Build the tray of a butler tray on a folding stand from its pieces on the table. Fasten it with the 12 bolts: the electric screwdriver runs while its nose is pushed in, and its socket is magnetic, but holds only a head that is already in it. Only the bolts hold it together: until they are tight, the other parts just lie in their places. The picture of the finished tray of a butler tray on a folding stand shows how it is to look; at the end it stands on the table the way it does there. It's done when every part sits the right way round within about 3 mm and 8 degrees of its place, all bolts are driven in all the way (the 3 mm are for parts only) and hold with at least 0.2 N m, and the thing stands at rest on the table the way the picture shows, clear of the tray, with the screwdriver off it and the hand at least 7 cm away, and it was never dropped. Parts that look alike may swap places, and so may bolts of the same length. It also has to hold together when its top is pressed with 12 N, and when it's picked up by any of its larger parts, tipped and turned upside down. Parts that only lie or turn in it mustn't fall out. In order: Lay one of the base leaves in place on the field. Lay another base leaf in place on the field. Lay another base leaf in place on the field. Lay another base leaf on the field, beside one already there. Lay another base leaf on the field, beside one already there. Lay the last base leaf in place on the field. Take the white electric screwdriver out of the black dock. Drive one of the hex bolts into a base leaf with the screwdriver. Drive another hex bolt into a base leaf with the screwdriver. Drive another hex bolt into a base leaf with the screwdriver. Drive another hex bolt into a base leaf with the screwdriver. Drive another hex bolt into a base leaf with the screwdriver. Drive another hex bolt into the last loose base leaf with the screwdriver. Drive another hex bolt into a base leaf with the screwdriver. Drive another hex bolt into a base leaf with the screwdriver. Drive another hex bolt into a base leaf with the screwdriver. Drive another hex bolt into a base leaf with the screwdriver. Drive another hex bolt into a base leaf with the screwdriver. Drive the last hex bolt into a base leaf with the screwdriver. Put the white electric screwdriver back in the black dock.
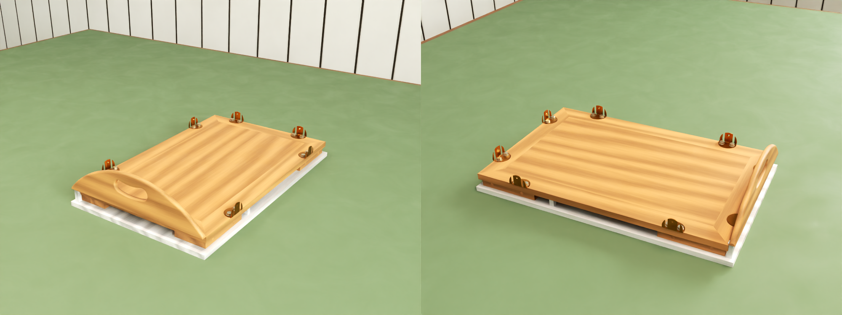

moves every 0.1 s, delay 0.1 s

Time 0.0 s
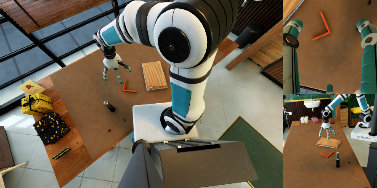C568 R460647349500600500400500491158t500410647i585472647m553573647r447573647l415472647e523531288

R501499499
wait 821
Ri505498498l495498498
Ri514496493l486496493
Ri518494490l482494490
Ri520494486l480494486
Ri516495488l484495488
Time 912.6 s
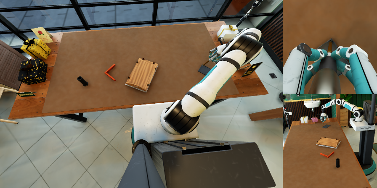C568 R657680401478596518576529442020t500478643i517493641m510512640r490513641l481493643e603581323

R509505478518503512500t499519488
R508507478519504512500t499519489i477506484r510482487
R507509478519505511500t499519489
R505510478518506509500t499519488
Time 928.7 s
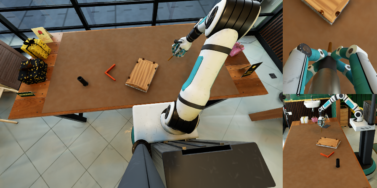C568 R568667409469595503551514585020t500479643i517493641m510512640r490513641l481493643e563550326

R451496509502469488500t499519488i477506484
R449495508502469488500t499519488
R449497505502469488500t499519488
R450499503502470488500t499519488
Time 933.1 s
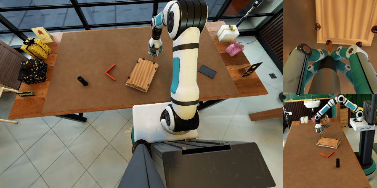C568 R530674413504600494475507597020t500479643i517494641m510512640r490513641l481493643e538555332

R501499499t499519489
R501499499t499519489
R500499499t499519488
R501500499t499519488
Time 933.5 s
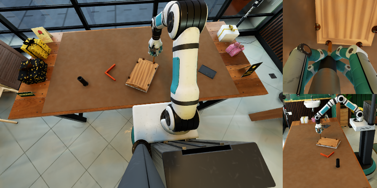C568 R530675413504600494475507597020t500479644i517494641m510512640r490513641l481493643e538555332

R501500499t499519488
R501501499t499519488
Rt499519489
Rt499519489
Rt499519489
Rt499519488
Rt499519488
Rt499519488
Rt499519488
Rt499519489
Rt499519489
Rt499519489
Rt499519488
Rt499519488
Rt499519488
Rt499519488
Rt499519489
Rt499519489
Rt499519489
R501500498t499519488
Rt499519488
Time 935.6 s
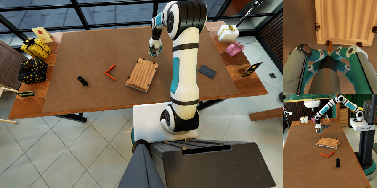C568 R530675413504600494475507597020t500479643i517494641m510512640r490513641l481493643e538555333

R502500498t499519488
R503500499t499519489
Rt499519489
Rt499519488
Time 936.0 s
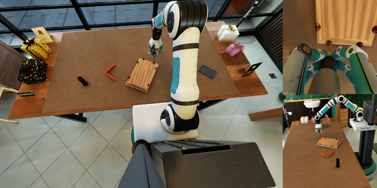C568 R531675413504600494475507597020t500479644i517494641m510512640r490513641l481493643e538555333

R501500499t499519488
R500499499t499519488
Rt499519489
Rt499519489
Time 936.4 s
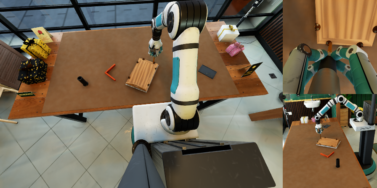C568 R531675413504600494475507597020t500479644i517494641m510512640r490513641l481493643e538555333

Rt499519488
Rt499519488
Rt499519488
Rt499519488
Rt499519489
Rt499519489
Rt499519488
Rt499519488
Rt499519488
Rt499519488
Rt499519488
Rt499519489
Rt499519489
Rt499519488
R501499498t499519488
R501501498t499519488
R501505499t499519489
R500508499t499519489
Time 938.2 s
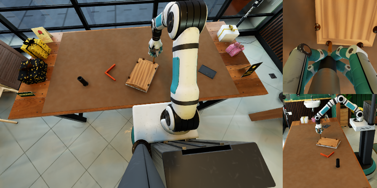C568 R531676413504600494475507597020t500479643i517494641m510512640r490513641l481493643e538556333

R501507499t499519488
Rt499519488
R501504499t499519488
Rt499519488
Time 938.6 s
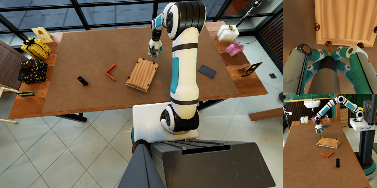C568 R531677414504600494475507597020t500479643i517494641m509512640r490513641l481493642e537557334

Rt499519488
Rt499519488
Rt499519488
Rt499519488
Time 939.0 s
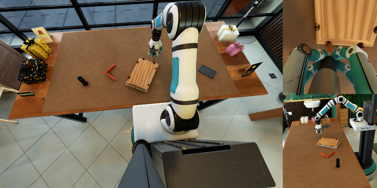C568 R531677414504600494475507597020t500479643i517494641m509512640r490513641l481493643e537557334

R501504498t499519488
Rt499519488
Rt499519488
Rt499519488
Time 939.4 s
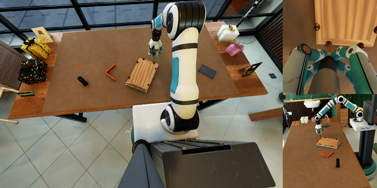C568 R531677414504600494475507597020t500479643i517494641m509512640r490513641l481493643e537557334

R501504499t499519488
R501505499t499519488
Rt499519488
Rt499519488
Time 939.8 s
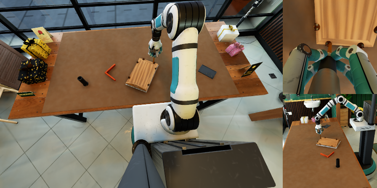C568 R531677414504600494475507597020t500479643i517493641m510512640r490513641l481493642e537557334

Rt499519488
R501504499t499519488
Rt499519488
R500504498t499519488
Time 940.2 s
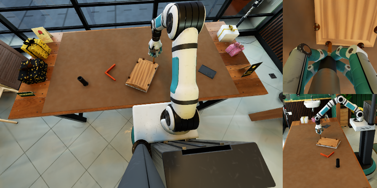C568 R531677414504600493475507597020t500479643i517493641m510512640r490513641l481493643e537557334

Rt499519488
Rt499519488
Rt499519488
Rt499519488
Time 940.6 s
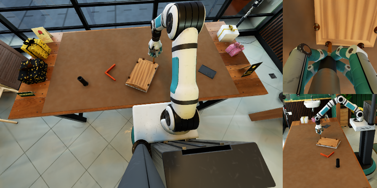C568 R530678414504600494475507597020t500479643i517493641m509512640r490513641l481493643e537557334

Rt499519488
R501502499t499519488
R500499498t499519488i478508484
R500497498t499519488i478509484m485485485r508481487l526501483
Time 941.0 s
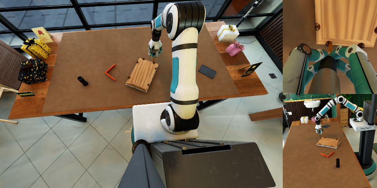C568 R531677414504600494475507596020t500478643i517492641m511511640r491513641l482494642e537557334

Rt499519488
Rt499519488
R500500499t499519488m487484485
Rt499519488
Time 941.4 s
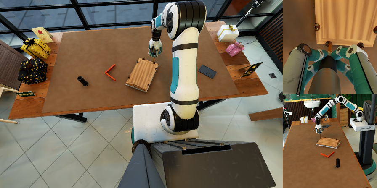C568 R530677413504600494475507597020t500478643i517493641m510512640r490513641l482494642e537556333

Rt499519488
Rt499519488
Rt499519488
Rt499519488
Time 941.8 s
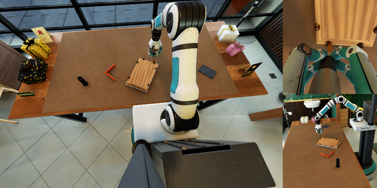C568 R530677413504600494475507597020t500478643i517493641m510512640r490513641l482494642e537556333

Rt499519488
Rt499519488
Rt499519488l526502483
Rt499519488
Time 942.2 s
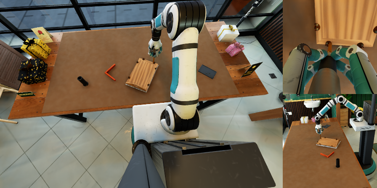C568 R530677413504600494475507597020t500478643i517493641m510512640r490513641l482494642e537556333

Rt499519488
Rt499519488
Rt499519488
Rt499519488
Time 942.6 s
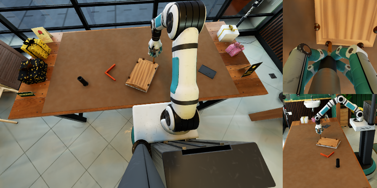C568 R530677413504600494475507597020t500478643i517493641m510512640r490513641l482493642e537556333

Rt499519488i478508484r509482487
R501500498t499519488
R499499493506500498500t499519488
R496499487511500495500t499519488m487484485
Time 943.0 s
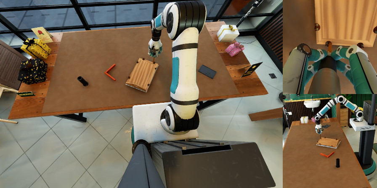C568 R530677412505600497475504597020t500478643i517493641m510512640r490513641l482493642e537554331

R494499483514500494500t499519488
R494500484515500494500t499519488
R494501484515500494500t499519488
R494502484515500494500t499519488
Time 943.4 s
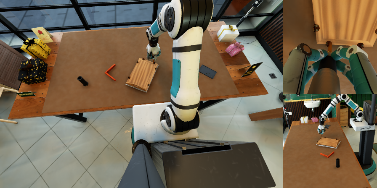C568 R528677407515597519474485596020t500478643i517494641m509512640r490513641l482493642e533546322

R494503486514500494500t499519488
R495503487512500495500t499520488
R497502490509500496500t499520488
R499499495505500498500t499520488
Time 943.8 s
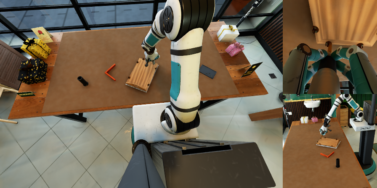C568 R526679402522591536472471591020t500478644i517494641m509512640r489513641l482493643e530543318

R501496499t499520488i477506484
R502495500t499520488
R501492498t499520488
R500488495t499520488
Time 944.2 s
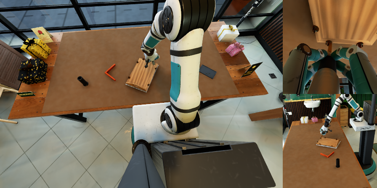C568 R526677401523590537472469591020t500478644i517494641m509512640r489513641l481493643e530542316

R500487494t499520488l526504483
R501492496t499520488
Rt499520488
Rt499520488r510483487
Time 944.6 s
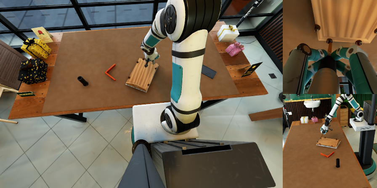C568 R525674401523590537472469591020t500478644i517494641m509512640r489513641l481493643e531540314

Rt499520488
Rt499520488
Rt499520488
Rt499520488
Rt499520488i477506484
Rt499520488
Rt499520488m488483486
Rt499520488
Rt499520488r511483487
Rt499520488
Rt499520488
Rt499520487
Rt499520487
Rt499520487i477505484
Rt499520488l525505483
